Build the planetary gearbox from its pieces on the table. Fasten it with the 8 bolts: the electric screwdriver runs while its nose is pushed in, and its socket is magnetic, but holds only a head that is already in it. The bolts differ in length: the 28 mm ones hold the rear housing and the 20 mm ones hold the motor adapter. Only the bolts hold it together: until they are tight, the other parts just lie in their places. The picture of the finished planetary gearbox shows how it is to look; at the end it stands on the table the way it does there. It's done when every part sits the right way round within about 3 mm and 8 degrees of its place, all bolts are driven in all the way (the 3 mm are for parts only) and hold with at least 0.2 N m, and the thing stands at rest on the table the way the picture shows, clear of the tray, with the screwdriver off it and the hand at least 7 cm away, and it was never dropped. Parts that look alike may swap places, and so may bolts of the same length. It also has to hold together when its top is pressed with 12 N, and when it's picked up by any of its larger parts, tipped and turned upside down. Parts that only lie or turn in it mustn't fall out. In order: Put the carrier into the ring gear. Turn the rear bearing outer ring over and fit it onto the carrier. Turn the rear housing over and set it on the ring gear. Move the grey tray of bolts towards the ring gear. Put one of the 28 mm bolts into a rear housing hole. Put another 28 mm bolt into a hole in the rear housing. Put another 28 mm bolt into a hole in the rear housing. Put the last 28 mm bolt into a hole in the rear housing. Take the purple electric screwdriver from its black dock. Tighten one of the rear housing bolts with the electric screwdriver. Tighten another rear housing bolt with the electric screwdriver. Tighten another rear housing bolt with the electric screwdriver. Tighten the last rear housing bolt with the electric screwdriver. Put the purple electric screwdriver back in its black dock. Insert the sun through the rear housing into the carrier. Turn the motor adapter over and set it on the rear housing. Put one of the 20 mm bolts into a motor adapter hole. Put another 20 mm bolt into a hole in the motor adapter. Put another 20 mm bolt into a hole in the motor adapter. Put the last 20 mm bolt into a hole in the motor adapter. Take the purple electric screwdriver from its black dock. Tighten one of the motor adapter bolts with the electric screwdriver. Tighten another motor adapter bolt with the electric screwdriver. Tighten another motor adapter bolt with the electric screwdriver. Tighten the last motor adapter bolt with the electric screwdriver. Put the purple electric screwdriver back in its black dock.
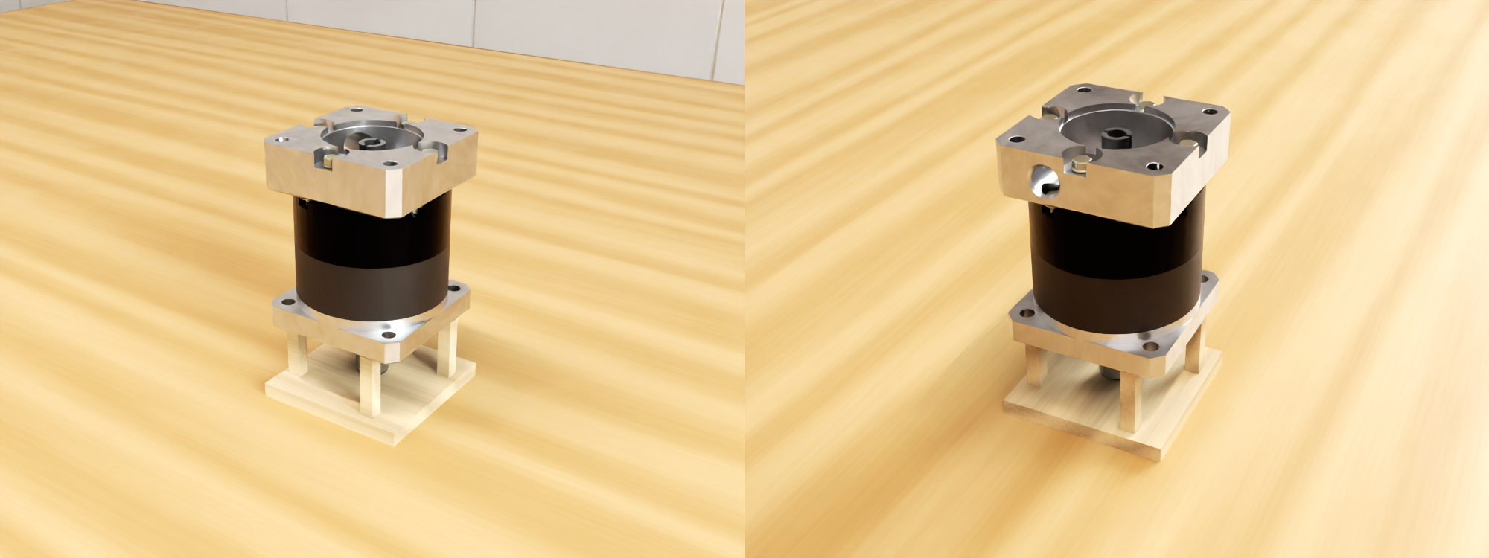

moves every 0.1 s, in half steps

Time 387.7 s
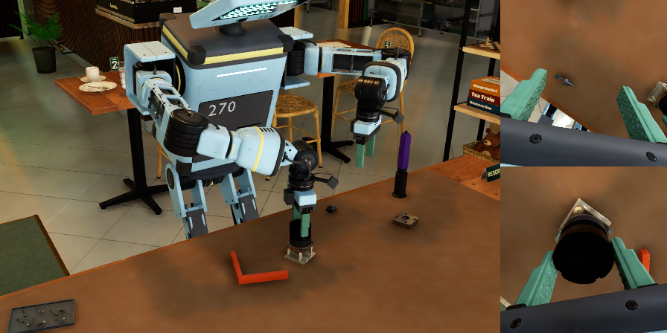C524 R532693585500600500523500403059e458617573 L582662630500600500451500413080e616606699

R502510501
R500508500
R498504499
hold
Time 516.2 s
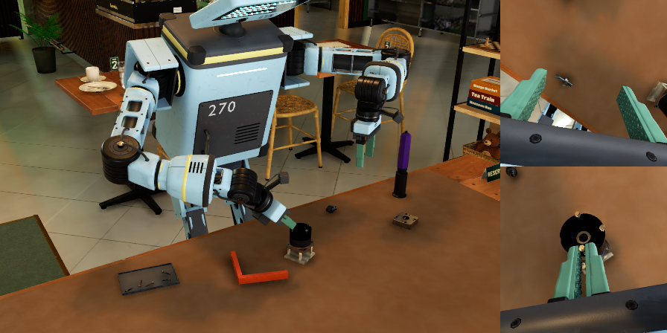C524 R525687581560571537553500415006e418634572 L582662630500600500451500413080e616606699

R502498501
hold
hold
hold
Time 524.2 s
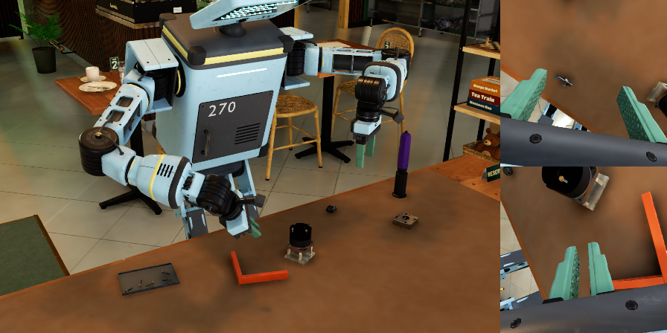C524 R500688572546576546511546412012e404628572 L582662630500600500451500413080e616606699

R422514474527530536500
R422514471526530537500e479484504
R424514467525530536500
R425516469524530538500
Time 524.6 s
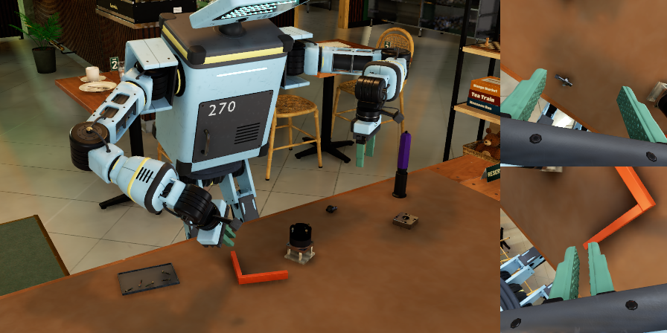C524 R483690566537577551477561424012e398625573 L582661630500600500451500413080e616606699

R425518473523530540500
R425514473521530539500
R422514474519532538500e488488500
R422516474518532539500
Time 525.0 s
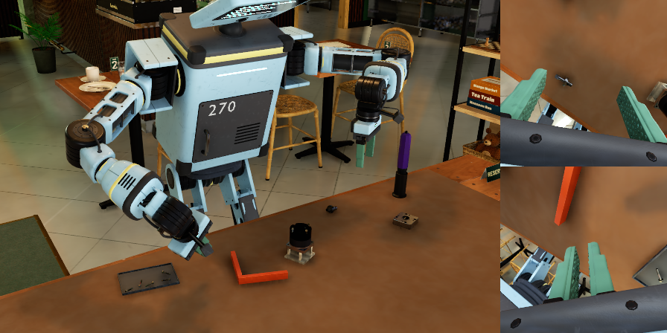C524 R466694560527578557443561444012e395624574 L582662630500600500451500413080e616606699

R425514473517530541500
R428512472516530543500
R426512471514530542500
R424514470513530543500
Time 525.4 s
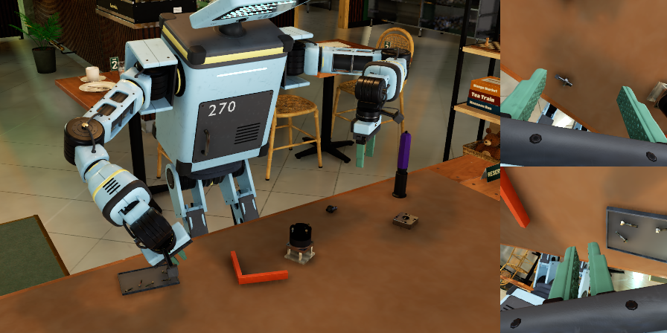C524 R450697554517577561416544468012e395623574 L582662630500600500451500413080e616606699

R420516470511530544500e510496495
R422514471511530544500
R427514474508528540500
R436518478508524537503
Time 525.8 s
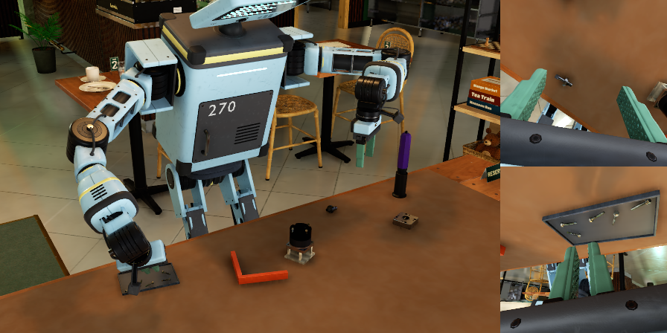C524 R433700548507576565402517491012e398623573 L582662630500600500451500413080e616606699

R452520482506520529500
R470522488504514521495
R484520492502506513500
R495516497
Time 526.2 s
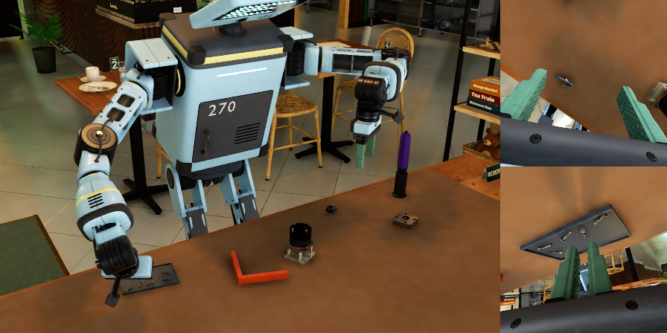C524 R426704545502574567400500503010e403627572 L582662630500600500451500413080e616606699

R500510500500500500500
hold
hold
hold
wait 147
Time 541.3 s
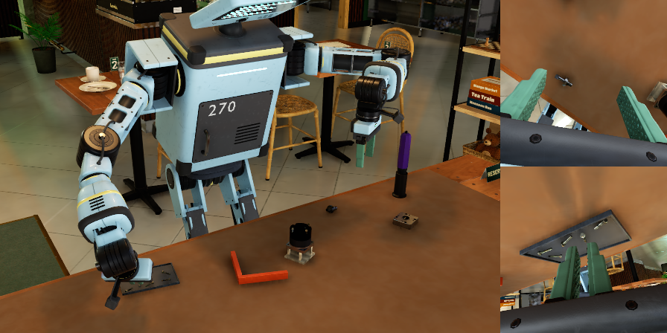C524 R426706545502574567400500503010e403628572 L582662630500600500451500413080e616606699

R502504501
R501508505
R501512510
R499516513
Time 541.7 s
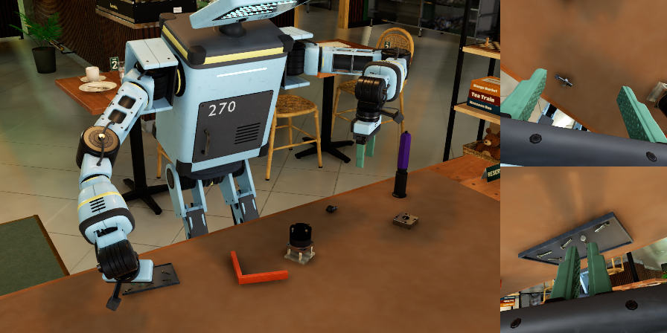C524 R426708546502574567400500503010e403628572 L582662630500600500451500413080e616606699

R500520516500498500500
R500518516
R499516513
R500512512
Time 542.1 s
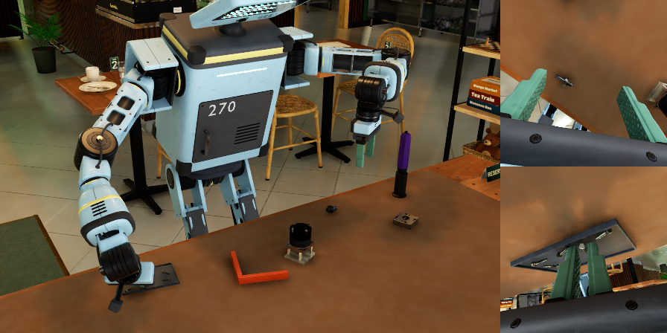C524 R426711549501574567400500502010e401630573 L582662630500600500451500413080e616606699

R502510508
R501506505
R501504503
R501504503
hold
R501504503500498500497
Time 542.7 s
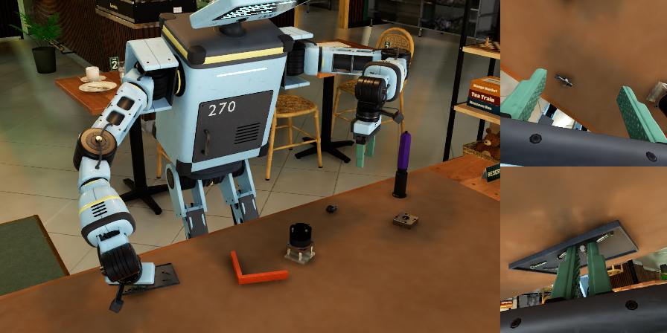C524 R426712550501574567400500502010e401630574 L582662630500600500451500413080e616606699

hold
hold
R501504503500500500497
hold
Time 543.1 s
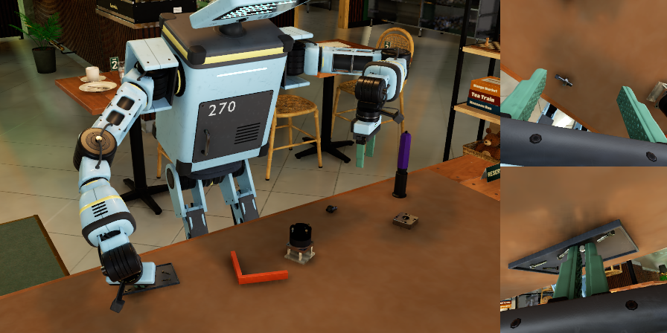C524 R426712550501574567400500501006e401630574 L582662630500600500451500413080e616606699

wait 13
R500500500
R502492501
R509480505497500498500e479476499
R517468510491500495500
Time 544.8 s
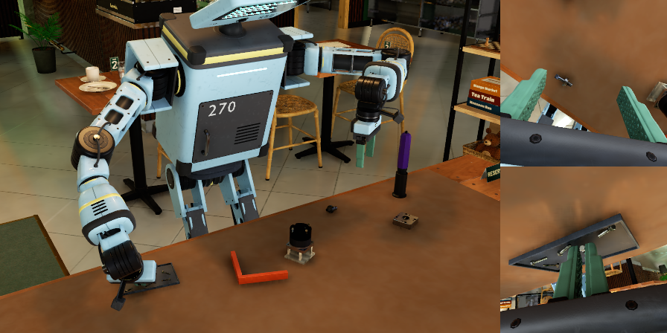C524 R427710551501575566400500501006e399628574 L582662630500600500451500413080e616606699

R533466518486498492500
R554468526480496487500
R575474531471494482500
R589480535466492479500
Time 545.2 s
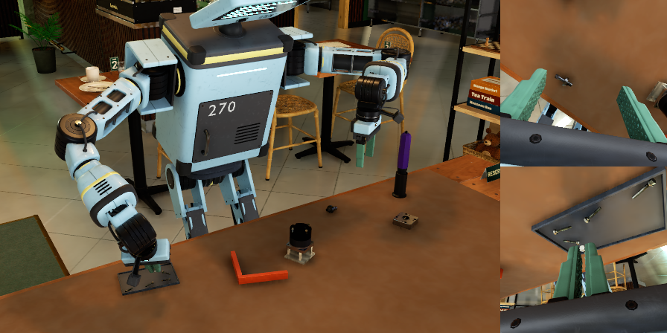C524 R438704556506584554400509497006e388620576 L582662630500600500451500413080e616606699

R599480537463492480500e480478506
R600478535463492480500
R599476534464492483500
R596474535464490483500
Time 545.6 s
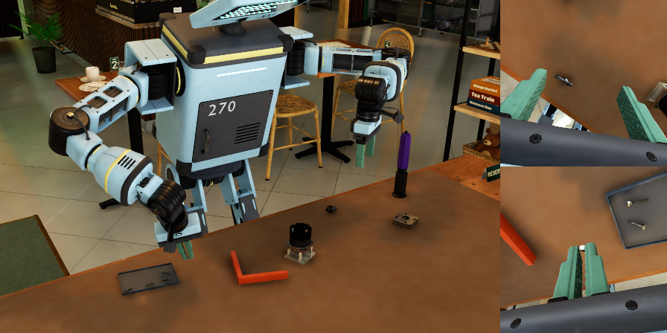C524 R459699564516594530403520486006e386617577 L582662630500600500451500413080e616606699

R596474535461490483500
R594474534460490485500e532494482
R594474534461490488500
R596474535460490489500
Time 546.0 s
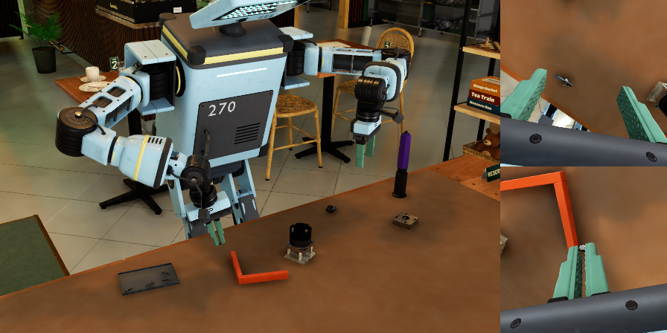C524 R480693571525597503407525472006e393616573 L582662630500600500451500413080e616606699

R596474538460490489500
R598474539459490491500
R595474540459490494500e609516480
R595474540459492494500
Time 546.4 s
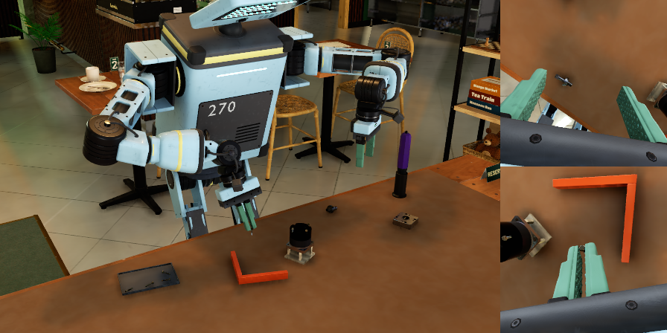C524 R500688580531592476411519458006e412620568 L582662630500600500451500413080e616606699

R594474538458492496500e630514495
R592476537457492497500
R582478534462492498500
R567486532466494498500e604508521
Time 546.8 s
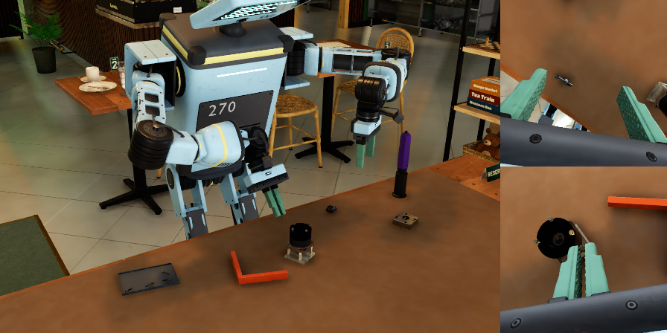C524 R520682588536580452415507449006e440623569 L582662630500600500451500413080e616606699

R549498523475496499500
R533508515484498500500
R515516509491498499500
R504516505
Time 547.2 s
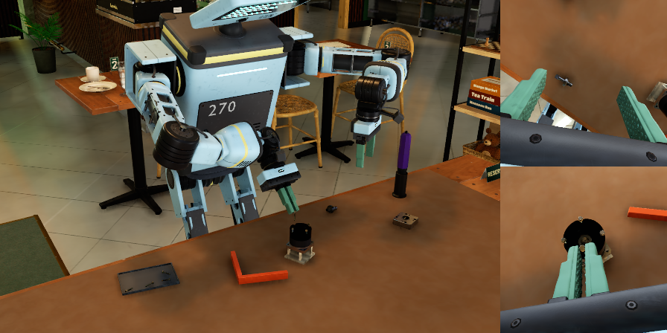C524 R528683591537572442416500446006e452626573 L582662630500600500451500413080e616606699

R501512503500500500500
hold
hold
hold
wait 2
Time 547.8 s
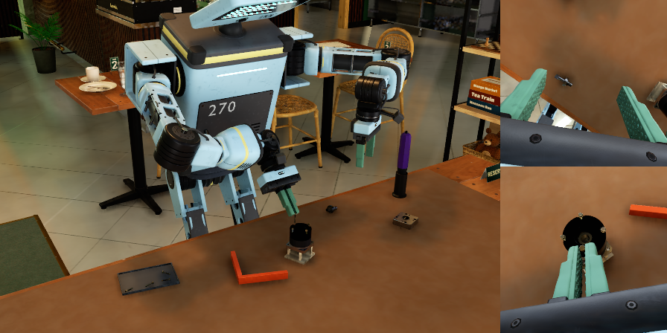C524 R528685592537572442416500446006e452627573 L582662630500600500451500413080e616606699

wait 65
R501502498
R501504498501500498500
R500506500
R502504501
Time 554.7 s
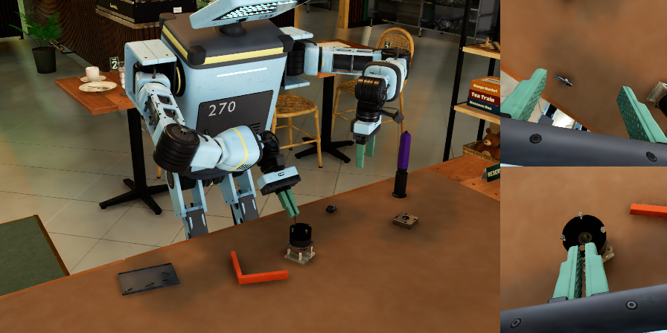C524 R528686592538572442416501446006e452627573 L582662630500600500451500413080e616606699

R503504499
hold
hold
R499502502
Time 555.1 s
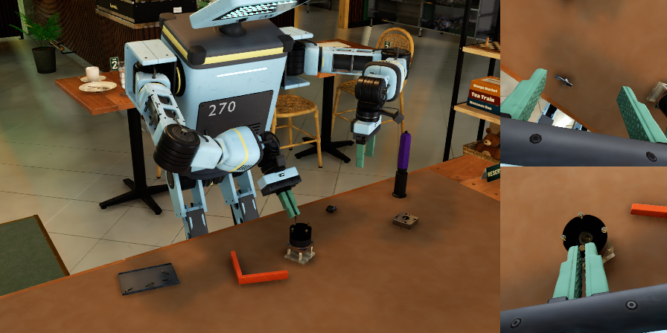C524 R528686591538572442416501446006e452627573 L582662630500600500451500413080e616606699

hold
hold
hold
R500504500
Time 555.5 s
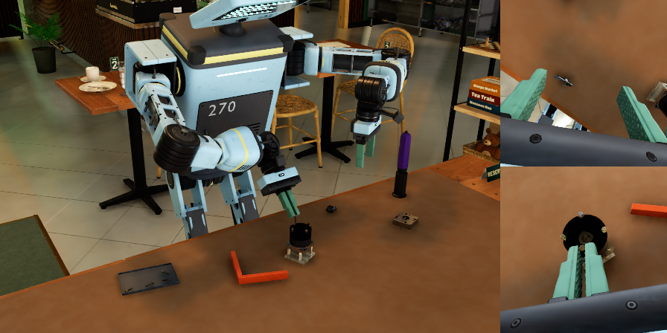C524 R528686592538572442416501446006e452628573 L582662630500600500451500413080e616606699

R498504499
R498508499
R498510499
R500500500
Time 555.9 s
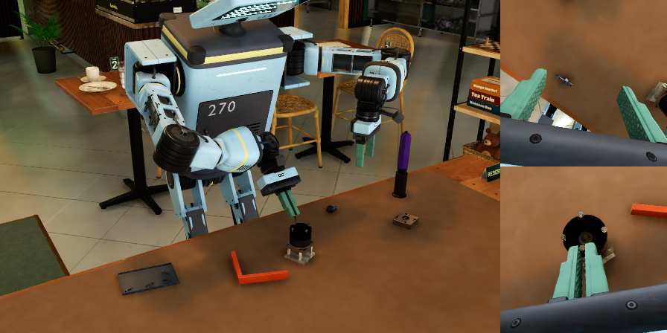C524 R528686592538571442416501446006e452628574 L582662630500600500451500413080e616606699

R500500500502500501500
hold
hold
hold
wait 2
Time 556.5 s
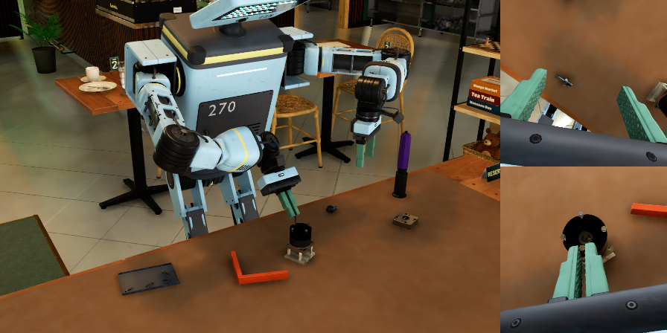C524 R528686592538572442416501446006e452628573 L582662630500600500451500413080e616606699

hold
hold
hold
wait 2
R498500499
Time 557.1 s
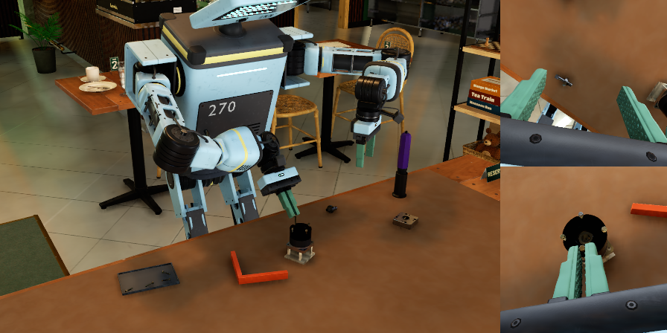C524 R528686592538572442416501446006e452628573 L582662630500600500451500413080e616606699

hold
hold
R500502500
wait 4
R503502499502500501500
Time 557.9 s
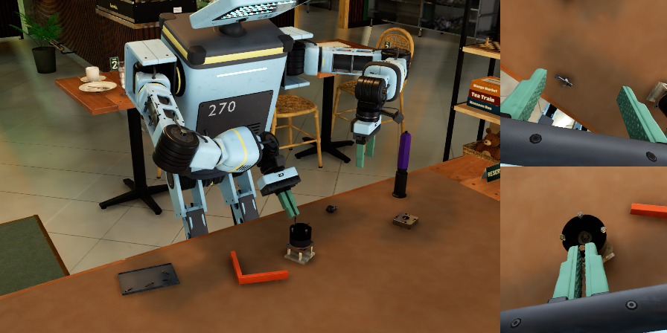C524 R528686591538572442416501446006e451628573 L582662630500600500451500413080e616606699

hold
R502504501
R501504503
R499504502
R496504502
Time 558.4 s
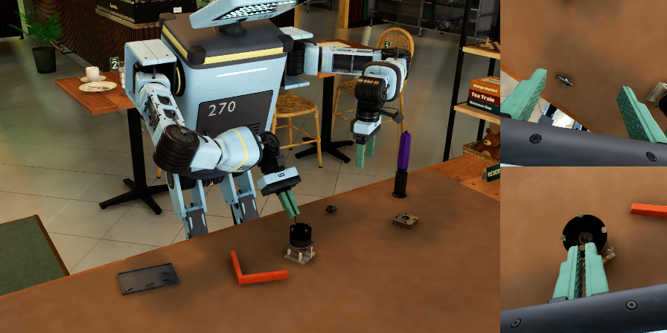C524 R528686591538572442416501446006e452628573 L582662630500600500451500413080e616606699

hold
hold
R501502498
hold
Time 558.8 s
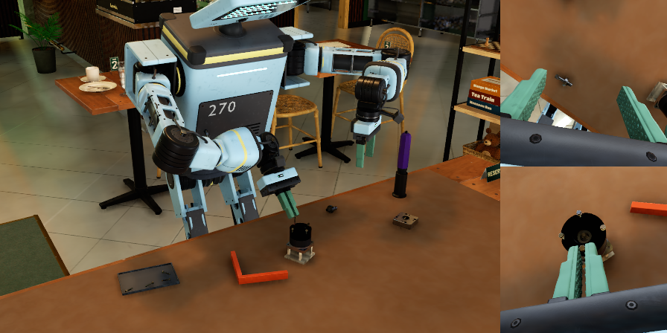C524 R528687592538572442416501446006e451628573 L582662630500600500451500413080e616606699

R500502500
hold
hold
hold
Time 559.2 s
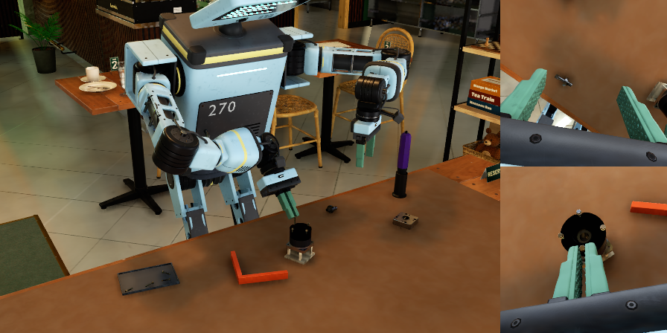C524 R528687592538572442416501446006e451628573 L582662630500600500451500413080e616606699

hold
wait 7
R500504500
R500506500
R500508500
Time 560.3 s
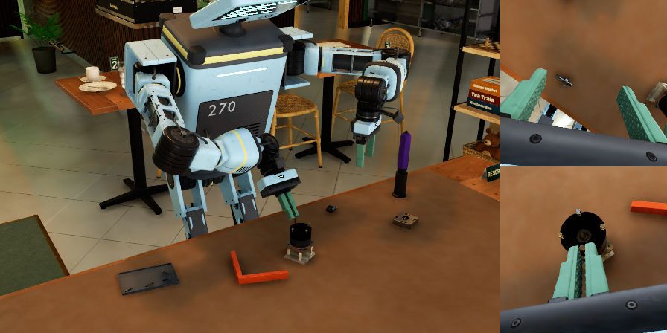C524 R528688592538573442416501446006e451629574 L582662630500600500451500413080e616606699

R500510500
R500510500
R500508500
R500506500
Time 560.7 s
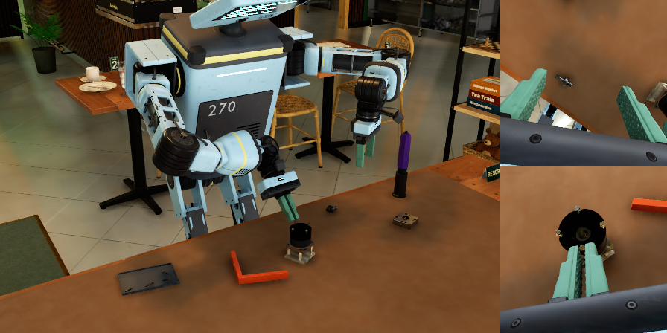C524 R528690592538572442416502446006e451630574 L582662630500600500451500413080e616606699

R498506499
hold
R498500499500500500506
R501500498
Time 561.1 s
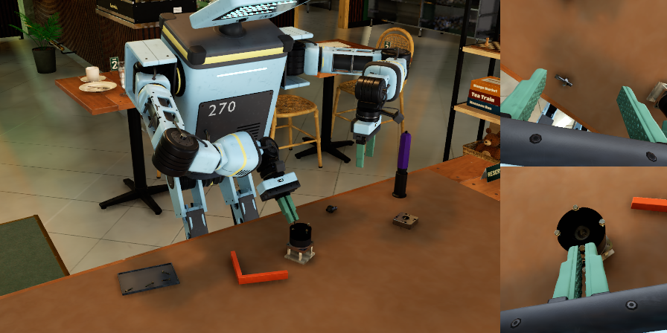C524 R528690592538573443416502446011e451630574 L582662630500600500451500413080e616606699

hold
R500500500
hold
hold
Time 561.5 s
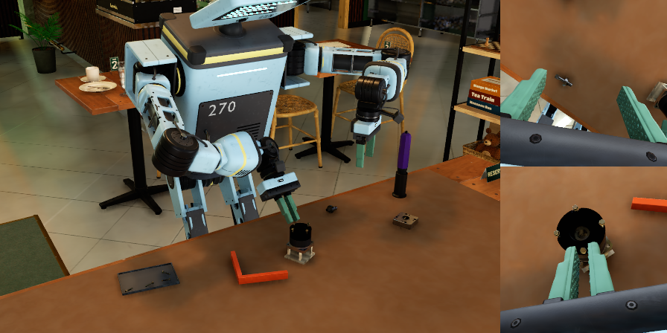C524 R528690591538572443416502446012e451630574 L582662630500600500451500413080e616606699

hold
hold
hold
hold
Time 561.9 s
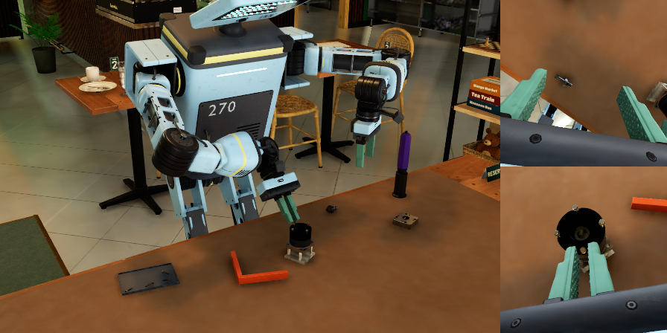C524 R528690591538572443416502446012e451630574 L582662630500600500451500413080e616606699

hold
hold
hold
hold
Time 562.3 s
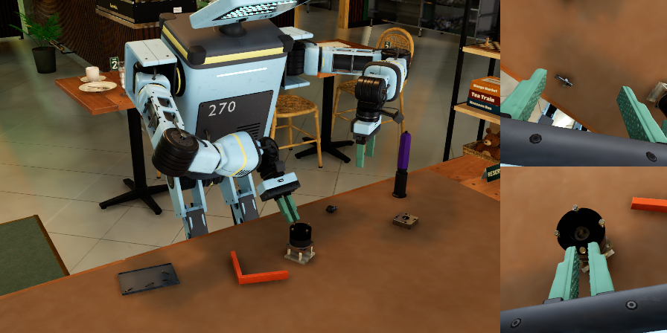C524 R528690591538572443416502446012e451630574 L582662630500600500451500413080e616606699

hold
hold
hold
hold
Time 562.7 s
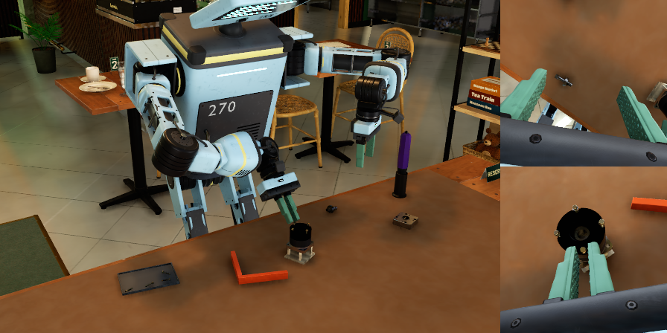C524 R528690591538572443416502446012e451630574 L582662630500600500451500413080e616606699

hold
hold
hold
hold
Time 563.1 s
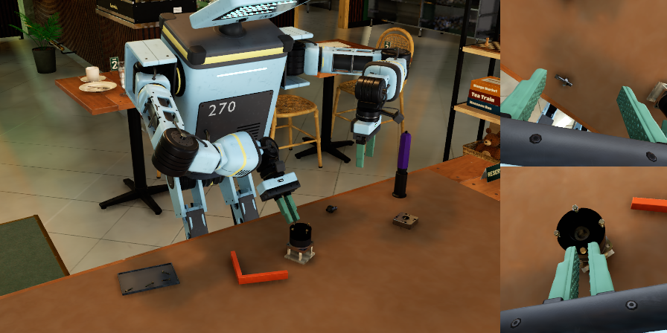C524 R528690591538572443416502446012e451630574 L582662630500600500451500413080e616606699

hold
hold
hold
hold
